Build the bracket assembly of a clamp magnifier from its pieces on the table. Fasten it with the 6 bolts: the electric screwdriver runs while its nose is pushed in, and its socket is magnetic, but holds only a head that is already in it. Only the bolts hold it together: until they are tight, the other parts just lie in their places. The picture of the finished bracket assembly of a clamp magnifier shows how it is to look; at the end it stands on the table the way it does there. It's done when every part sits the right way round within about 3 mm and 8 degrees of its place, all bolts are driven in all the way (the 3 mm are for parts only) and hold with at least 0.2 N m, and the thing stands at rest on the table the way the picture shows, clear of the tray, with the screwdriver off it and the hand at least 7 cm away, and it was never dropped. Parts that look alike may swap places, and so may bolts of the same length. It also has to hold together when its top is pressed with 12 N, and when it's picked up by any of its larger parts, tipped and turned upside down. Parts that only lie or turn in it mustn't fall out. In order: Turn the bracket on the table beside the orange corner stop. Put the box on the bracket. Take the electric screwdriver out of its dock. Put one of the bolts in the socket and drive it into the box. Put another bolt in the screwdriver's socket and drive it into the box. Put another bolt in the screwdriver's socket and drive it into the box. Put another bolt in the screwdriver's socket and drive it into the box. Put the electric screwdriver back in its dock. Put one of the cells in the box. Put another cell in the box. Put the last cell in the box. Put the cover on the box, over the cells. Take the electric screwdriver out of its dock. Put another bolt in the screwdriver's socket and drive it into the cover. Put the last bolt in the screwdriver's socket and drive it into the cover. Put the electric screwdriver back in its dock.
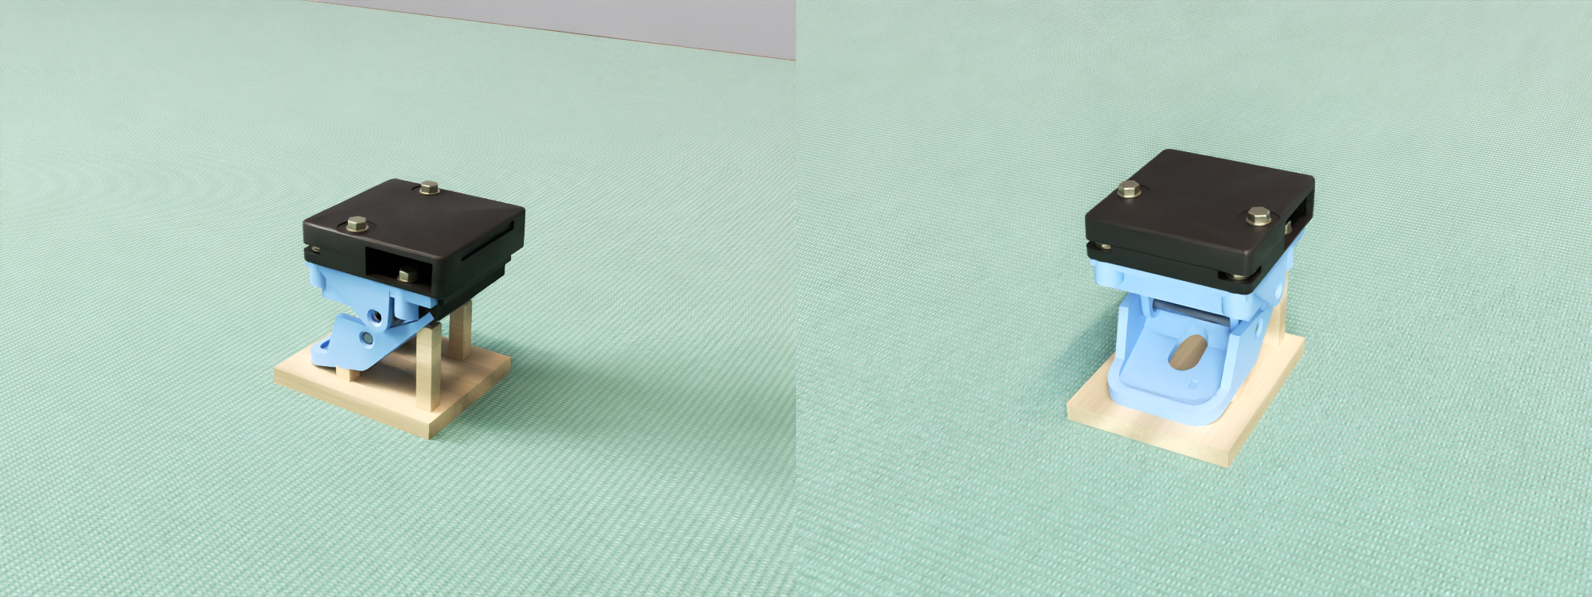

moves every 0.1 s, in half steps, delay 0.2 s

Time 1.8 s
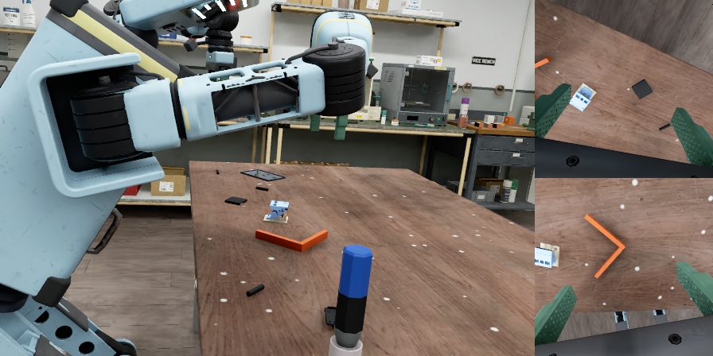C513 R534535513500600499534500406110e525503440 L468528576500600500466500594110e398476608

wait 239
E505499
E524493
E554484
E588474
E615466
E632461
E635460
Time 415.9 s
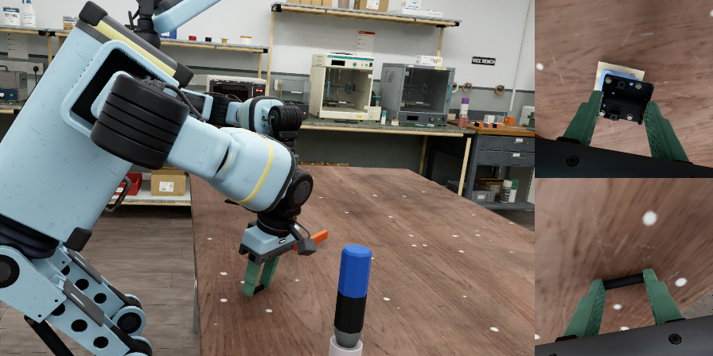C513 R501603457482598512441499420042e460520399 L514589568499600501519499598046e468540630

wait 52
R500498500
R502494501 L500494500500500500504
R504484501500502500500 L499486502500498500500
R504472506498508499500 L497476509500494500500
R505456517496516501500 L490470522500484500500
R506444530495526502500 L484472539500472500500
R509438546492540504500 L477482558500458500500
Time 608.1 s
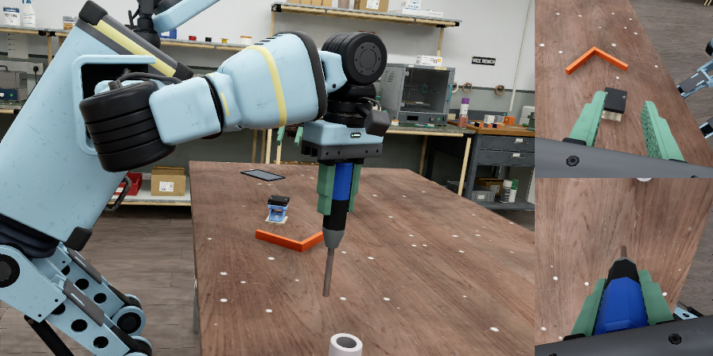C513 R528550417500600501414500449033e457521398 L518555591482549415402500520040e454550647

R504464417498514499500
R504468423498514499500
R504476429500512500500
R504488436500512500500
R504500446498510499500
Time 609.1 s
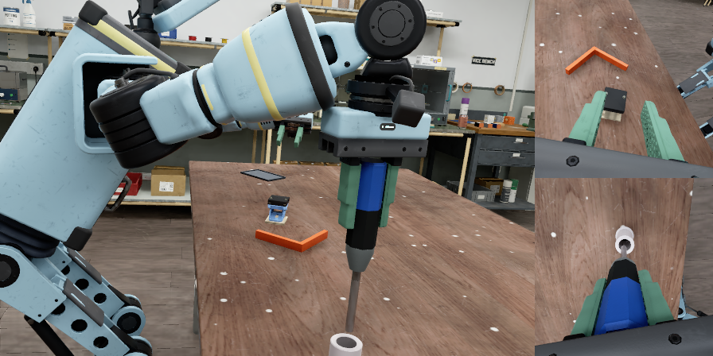C513 R529543381500600501406500467033e460519399 L518555591482549415402499520040e454550647

hold
hold
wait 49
R499498502
R499500502
R497510501
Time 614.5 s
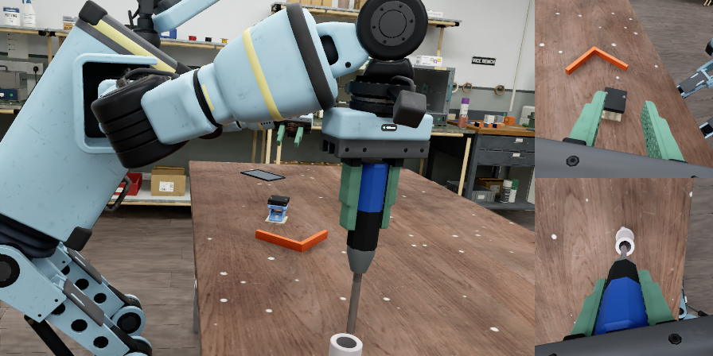C513 R529543381500600501405500468033e461519399 L518555591482549415402499520040e454550647

R495520502
R495534502
R497550501
R500558500
R502560501
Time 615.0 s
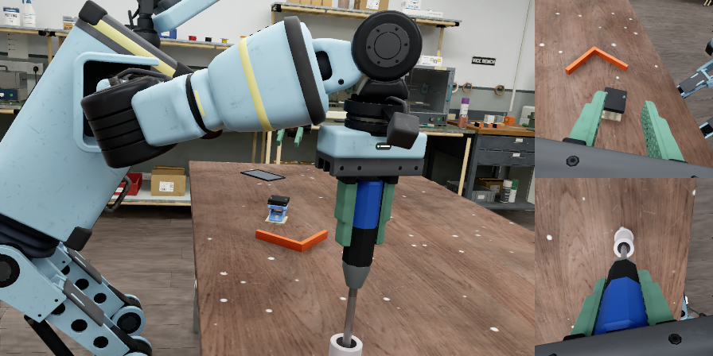C513 R529549381500600500405500468033e458519398 L518555591482549415402499520040e454550647

R500554500
R497544501
R497532501
R497522501
R499516502
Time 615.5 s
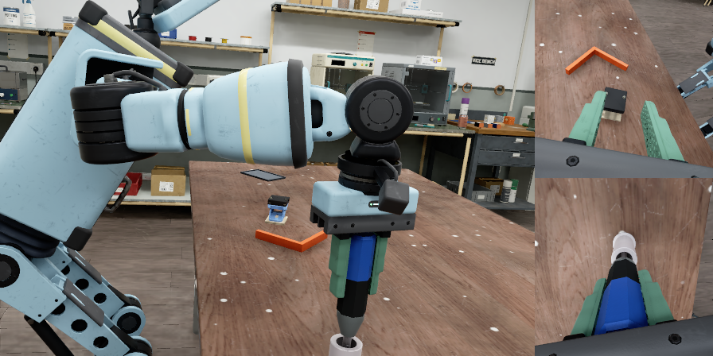C513 R529565382500600501405500468033e453520397 L518555591482549415402499520040e454550647

R499514502
R500510500
hold
hold
hold
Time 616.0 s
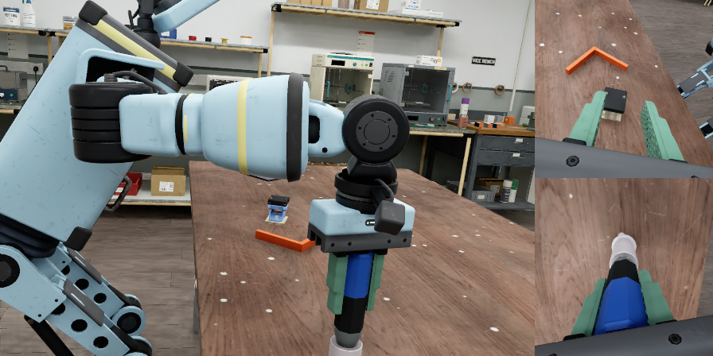C513 R529569382500600501405500468033e452519397 L518555591482549415402499520040e454550647

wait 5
R499502502500500500524
hold
R500500500
hold
hold
hold
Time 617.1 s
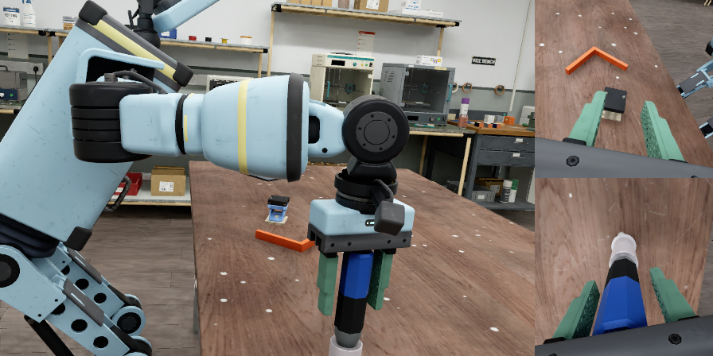C513 R529569382500600501405500468057e452519397 L518555591482549415402499520040e454550647

R500498500
R500486500
R500470500
R502450501
R501430503
R501424503e521504505
R499424502
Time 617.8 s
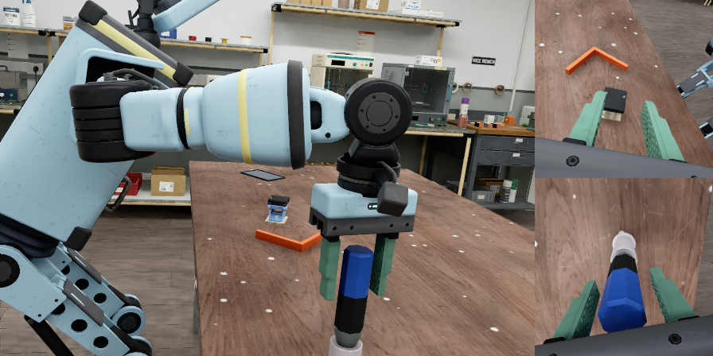C513 R529562382500600501405500468057e453519397 L518555591482549415402499520040e454550647

R499436502
R498450499
R499470497
R501488498
hold
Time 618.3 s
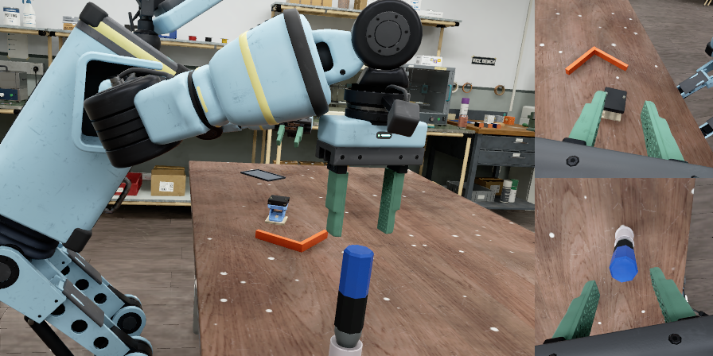C513 R529544382500600501405500468057e459519399 L518555591482549415402499520040e454550647

R500500500
hold
hold
hold
hold
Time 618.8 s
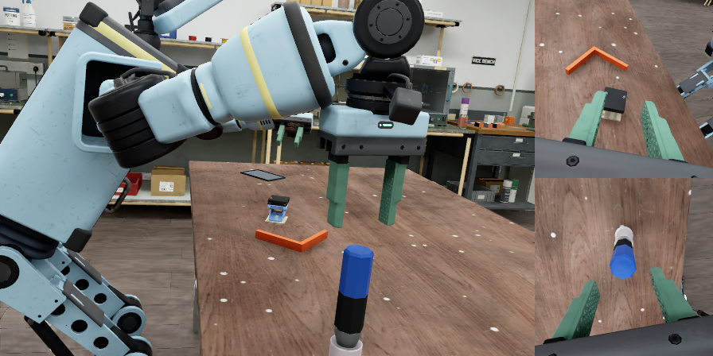C513 R529542382500600500405500468057e460519399 L518555591482549415402499520040e454550647

hold
hold
hold
hold
hold
